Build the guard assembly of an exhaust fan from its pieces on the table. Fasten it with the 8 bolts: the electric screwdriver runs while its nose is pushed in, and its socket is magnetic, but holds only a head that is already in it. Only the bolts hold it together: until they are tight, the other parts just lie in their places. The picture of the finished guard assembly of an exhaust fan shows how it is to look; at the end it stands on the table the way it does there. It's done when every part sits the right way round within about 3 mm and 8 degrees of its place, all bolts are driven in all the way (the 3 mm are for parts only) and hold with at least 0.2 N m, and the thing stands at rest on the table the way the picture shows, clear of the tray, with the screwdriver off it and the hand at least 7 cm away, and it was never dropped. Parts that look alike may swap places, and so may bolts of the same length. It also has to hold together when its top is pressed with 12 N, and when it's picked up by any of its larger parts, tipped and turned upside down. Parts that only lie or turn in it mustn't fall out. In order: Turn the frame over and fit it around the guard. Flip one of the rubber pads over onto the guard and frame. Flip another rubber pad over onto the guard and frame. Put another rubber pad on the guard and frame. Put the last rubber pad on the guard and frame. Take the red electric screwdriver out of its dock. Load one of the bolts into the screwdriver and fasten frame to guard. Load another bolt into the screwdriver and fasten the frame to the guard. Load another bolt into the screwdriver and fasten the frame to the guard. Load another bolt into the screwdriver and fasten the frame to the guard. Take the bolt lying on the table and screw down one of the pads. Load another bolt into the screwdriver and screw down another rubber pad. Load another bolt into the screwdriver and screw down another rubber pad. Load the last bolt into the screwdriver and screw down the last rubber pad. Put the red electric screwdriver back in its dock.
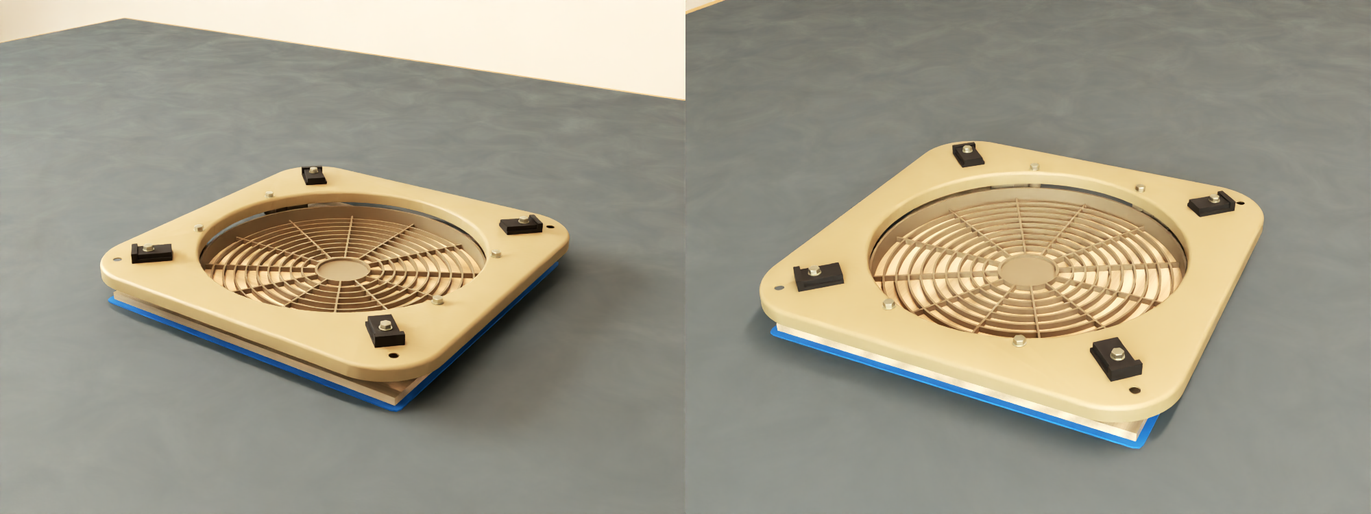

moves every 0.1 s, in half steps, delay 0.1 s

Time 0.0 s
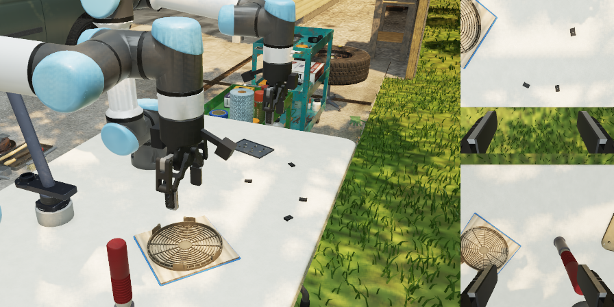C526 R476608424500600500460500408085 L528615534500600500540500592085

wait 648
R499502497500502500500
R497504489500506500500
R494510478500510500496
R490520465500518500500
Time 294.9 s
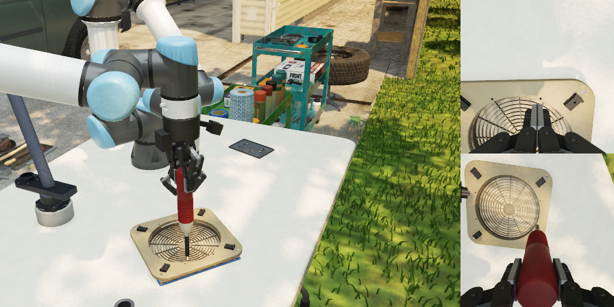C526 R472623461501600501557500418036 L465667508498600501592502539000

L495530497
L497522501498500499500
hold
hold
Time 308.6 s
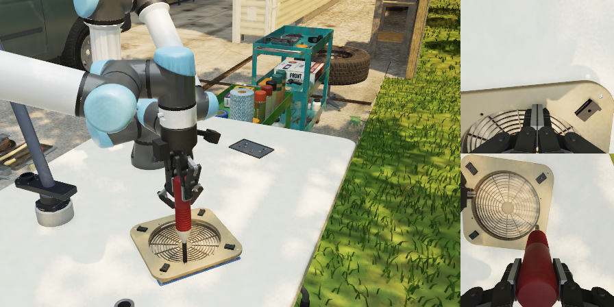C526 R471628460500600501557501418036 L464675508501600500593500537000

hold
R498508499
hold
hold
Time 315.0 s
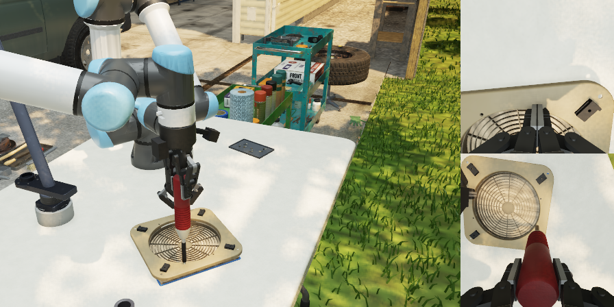C526 R470626460501600501557500418036 L464675508501600500593500537000

R505480503
R508484507
R506490506
hold
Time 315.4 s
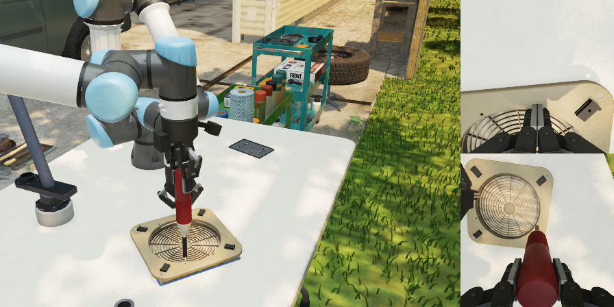C526 R471623461500600501557500418036 L464675508501600500593500537000

hold
hold
hold
hold
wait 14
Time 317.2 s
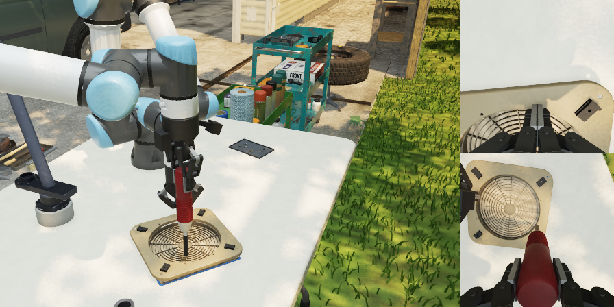C526 R472623461501600501557500418036 L464675508501600500593500537000

hold
hold
hold
hold
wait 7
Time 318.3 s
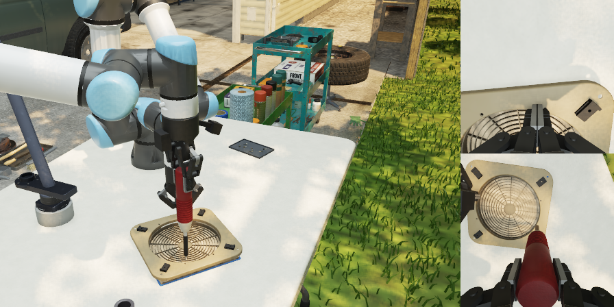C526 R472623461501600501557500418036 L464675508501600500593500537000

hold
hold
hold
hold
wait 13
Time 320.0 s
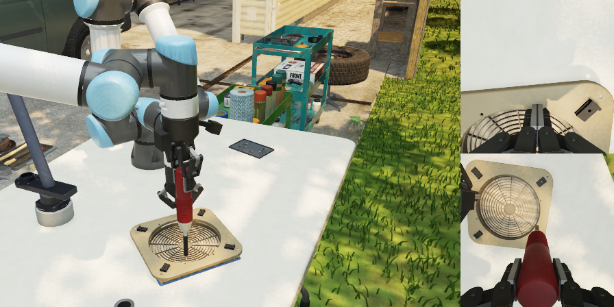C526 R472623461501600501557500418036 L464675508501600500593500537000

hold
hold
hold
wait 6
R498500499
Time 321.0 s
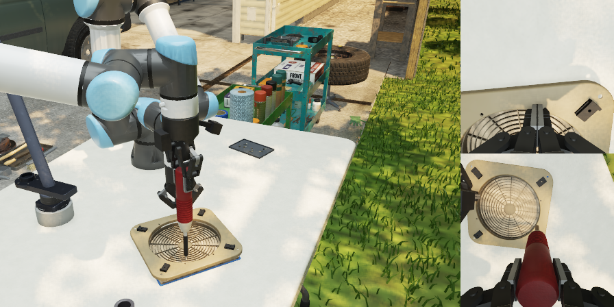C526 R472623461501600501557500418036 L464675508501600500593500537000

R499502497
R498504496
R498506496
R499506497
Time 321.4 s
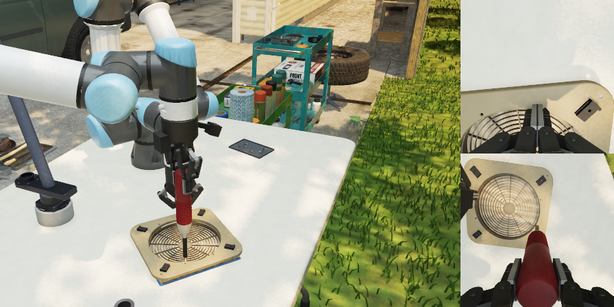C526 R471624461501600501557500418036 L464675508501600500593500537000

R498504499
R498502499
hold
R500500500
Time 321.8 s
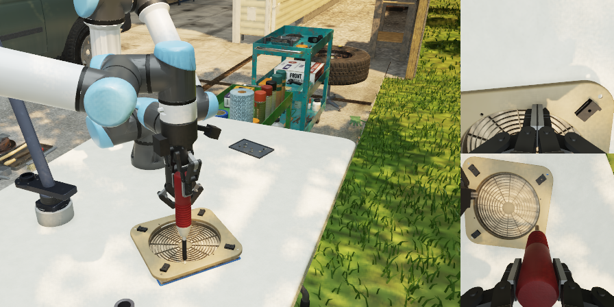C526 R471625460501600501557500418036 L464675508501600500593500537000

R500502500
hold
hold
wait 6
R500502500
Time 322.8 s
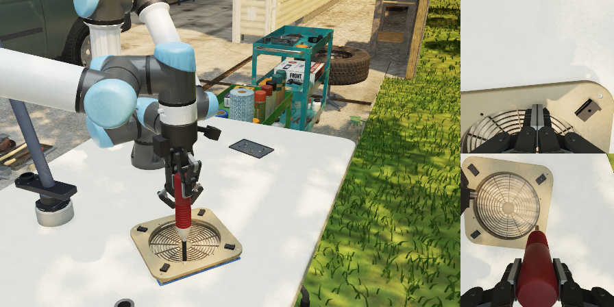C526 R471626460501600501557500418036 L465675508501600500593500537000

R500504500
R500506500
R500506500
R500508500
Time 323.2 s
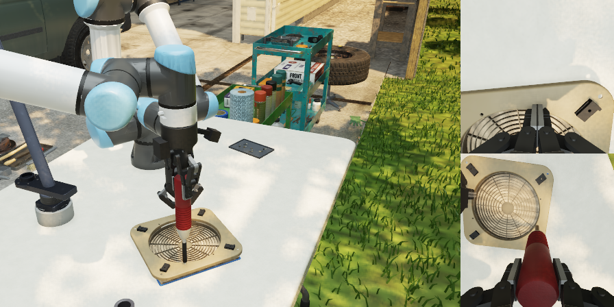C526 R471627460501600501557500418036 L465675508501600500593500537000

R500508500
R500508500
hold
R499506502
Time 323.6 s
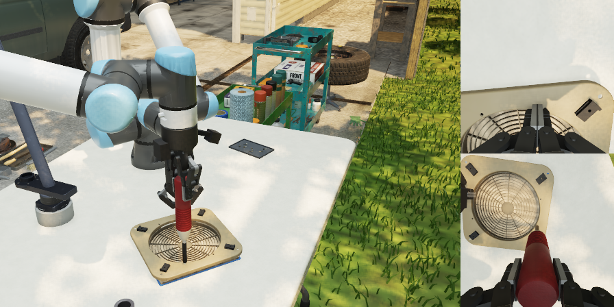C526 R471628460500600501557500418036 L465675508501600500593500537000

hold
R500506500
hold
hold
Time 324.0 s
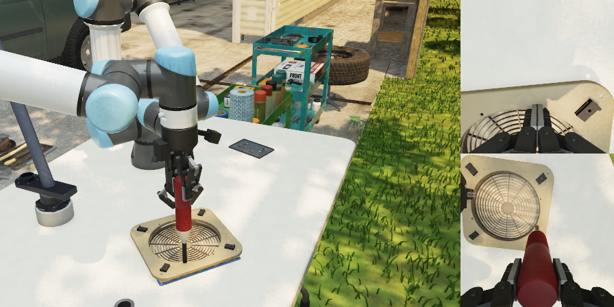C526 R471628461500600501557500418036 L465675508501600500593500537000

R500506500
hold
R500506500
hold
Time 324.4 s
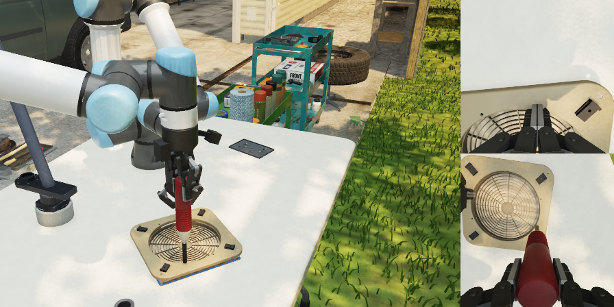C526 R471628461500600501557500418036 L465675508501600500593500537000

hold
hold
hold
hold
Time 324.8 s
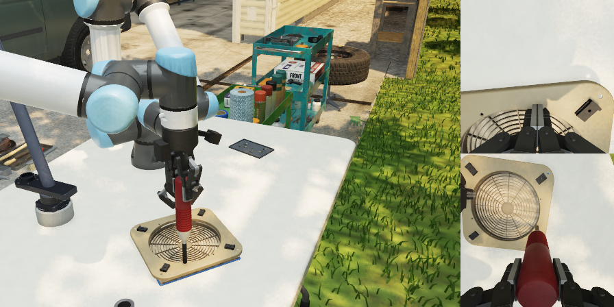C526 R471628461500600501557500418036 L465675508501600500593500537000

R497506501
hold
R500506500
hold
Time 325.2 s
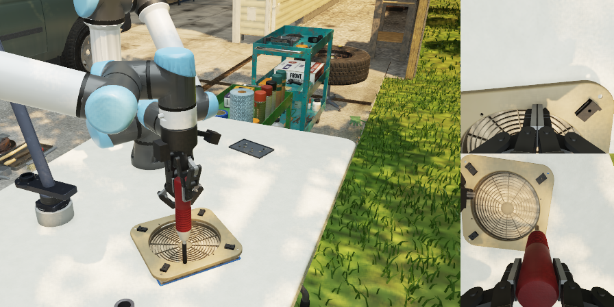C526 R471628461500600501557500418036 L465675508501600500593500537000

R500506500
L498518503
R500506500
hold
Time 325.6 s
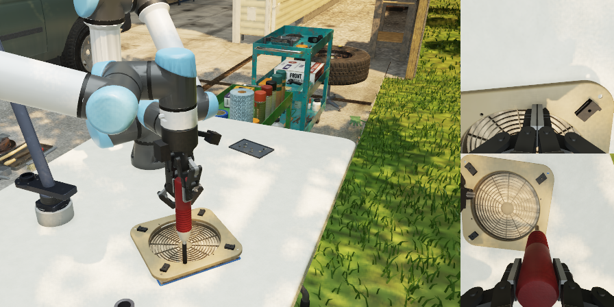C526 R471629461500600501557500418036 L465675508501600500593500537000

hold
R499506502
hold
R500506500
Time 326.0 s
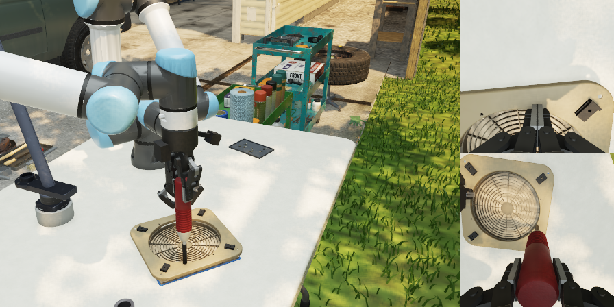C526 R471629461500600500557500418036 L465675508501600500593500537000

hold
R500506500
hold
hold
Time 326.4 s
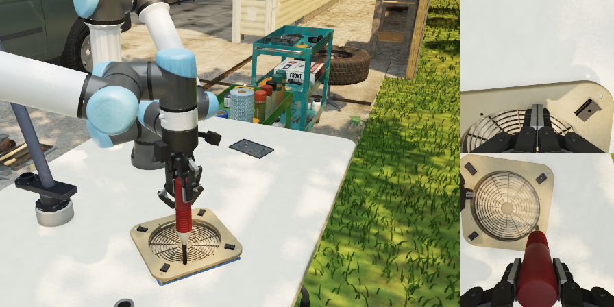C526 R471629461500600500557500418036 L465675508501600500593500537000

R499506502
R499508502
hold
R498506499
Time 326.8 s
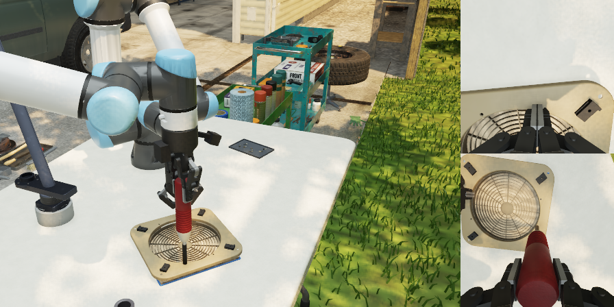C526 R471629461500600500557500418036 L465675508501600500593500537000

hold
hold
hold
hold
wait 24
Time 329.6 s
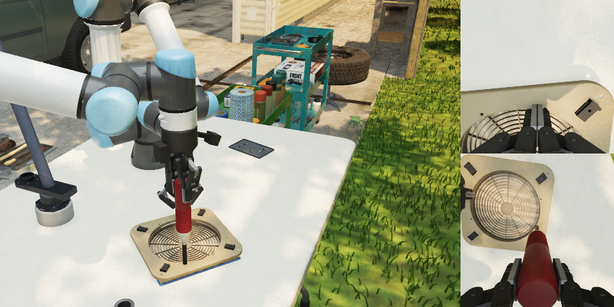C526 R471629461501600501557500418036 L465675508501600500593500537000

hold
hold
hold
hold
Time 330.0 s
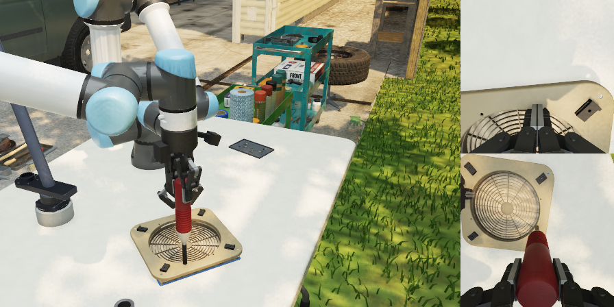C526 R471629461501600501557500418036 L465675508501600500593500537000

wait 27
R500502500 L498512503
R500494500 L499506502
R500484500 L499494502
R500474500 L500478500
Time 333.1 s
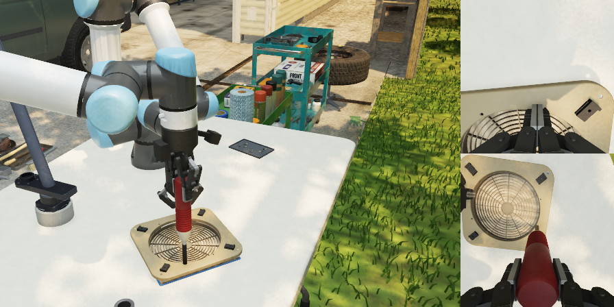C526 R471628461501600501557500418036 L464675508500600500593500537000

R502460505500504500500 L508464507500498500500
R500500500500500500500 L500502500500500500500
hold
R499510497
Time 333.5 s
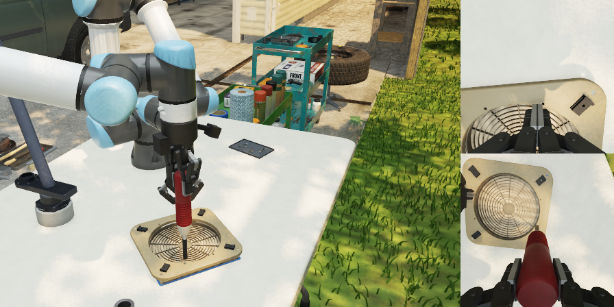C526 R471627461500600501557501418036 L464674508500600500593500537000

hold
R500496500
hold
R500496500 L500498500
R502476508500504500500 L508478509500496500500
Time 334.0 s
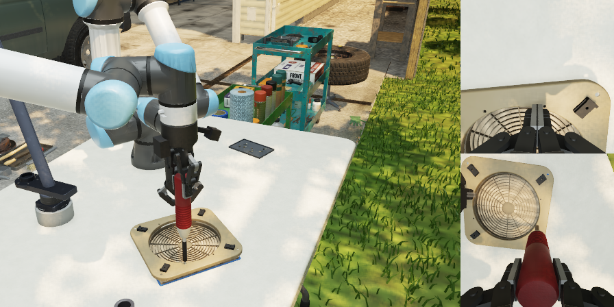C526 R471626461501600501557500418036 L464673508500600500593500537000

R505452519500512500500 L522454522500492500500
R513450542498528499500 L542454540500486500500
R524466567499542502500 L561470559500478500500
R532474582499552502500 L568480571502472501500
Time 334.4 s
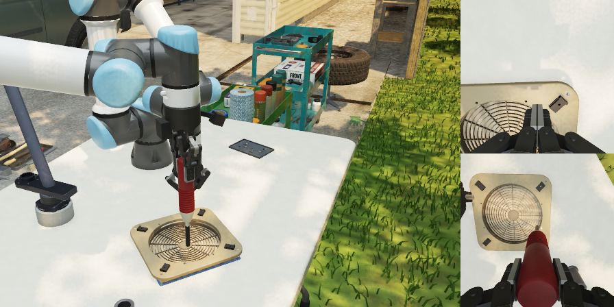C526 R474617470500600500539500408036 L473665517500600499588500547000

R531474587500556500500 L569482569502472501500
R532470594501558498500 L572480568503472499500
R532468594501558498500 L570482567503474499500
R533468592501560498500 L573480566501474498500
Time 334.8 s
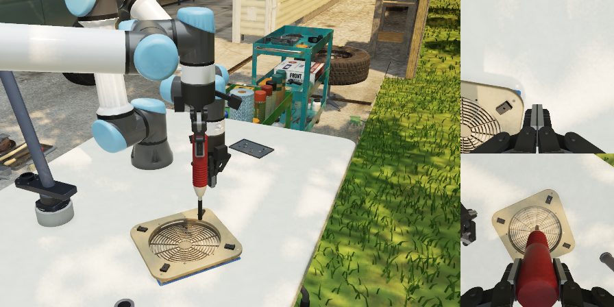C526 R481611490500600499496499400036 L488660532500600499576500565000

R534472590501558498500 L573480566502472501500
R536474591501558498500 L572482568502472501500
R536474591501558498500 L571484570503472499500
R534472590501556498500 L573486571503472499500
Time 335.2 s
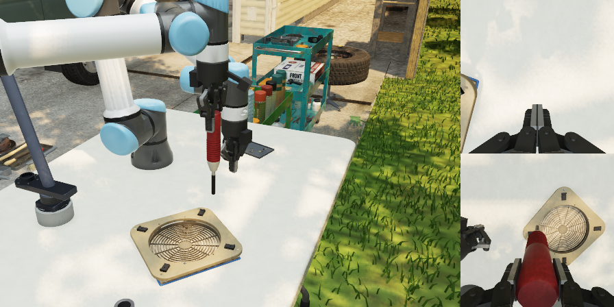C526 R489605510501600498453499412036 L504656547500600499561501579000

R531472587501554498500 L573486571501472498500
R528476573501546498500 L572484568501472498500
R523482557501538498500 L569484564503474499500
R517486539500528500500 L565484560502476501500
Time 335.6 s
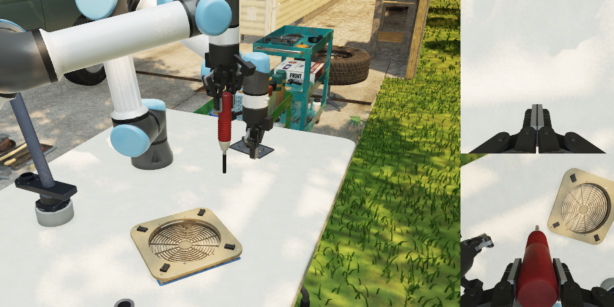C526 R495600527502600498424500434036 L520653562500600500543500590000

R509490526500516500500 L554486551500480500500
R505494512 L538490538501484498500
L523494524503490499500
L511498513
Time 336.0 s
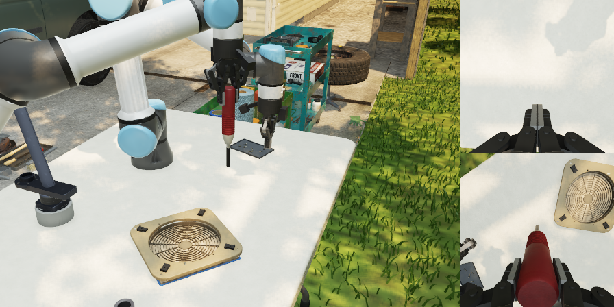C526 R496599530502600498420500440036 L529650571500600500532500595000

R500498500
hold
hold
hold
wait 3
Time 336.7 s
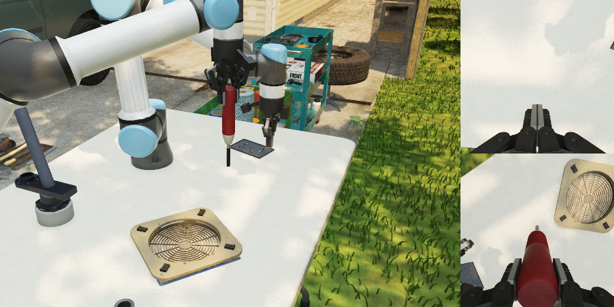C526 R496599530502600498420500440036 L529650571500600500532500595000

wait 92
L501500503500496500500
L501502507500490500500
L499504513500480500500
R500498500500502500500 L498506520500466500500
L498508529500452500514
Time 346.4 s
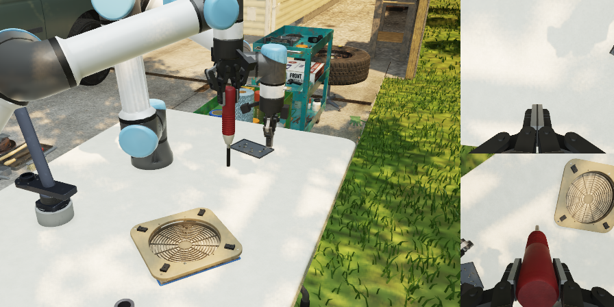C526 R496599530502600498420500440036 L529651574500600500520500598000

L497512537500440500506
L497514542501434498500
L498514540503434499500
L498514540502432501505
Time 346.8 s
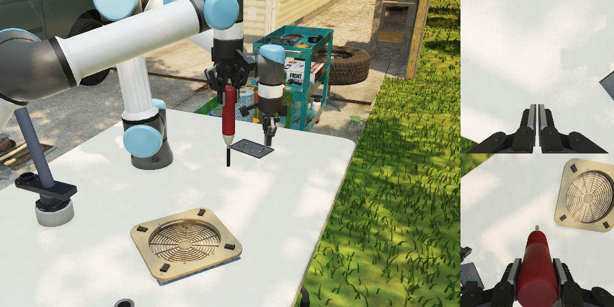C526 R496599530501600498420500441036 L529654582500600500474500597002

L498512540502434501500
L497512542502432501504
L496512539503432499500
L496512539503434499500
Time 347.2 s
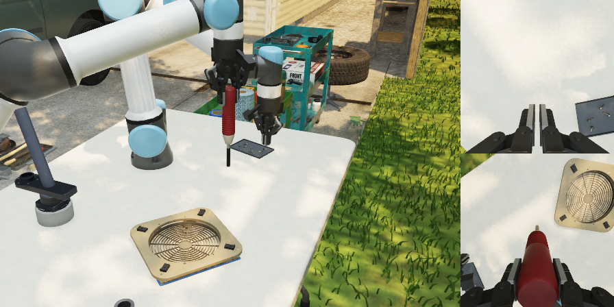C526 R496599530501600498420500441036 L528657591499600501429499571005

L497512542500434500500
L497512542500432500504
L497512542503432499500
L499512543503434499500
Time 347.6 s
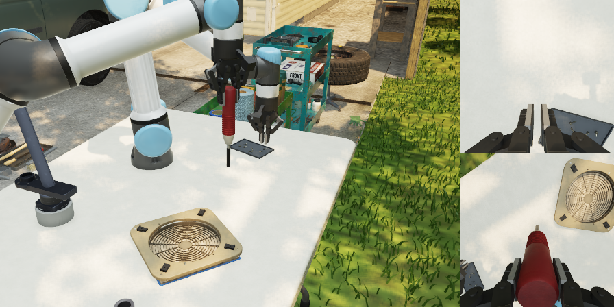C526 R496599530501600498420500441036 L527659600499600500404499526007

L497512542502434501500
L495512541502432501500
L496512539503432499500
L496514539503432499500
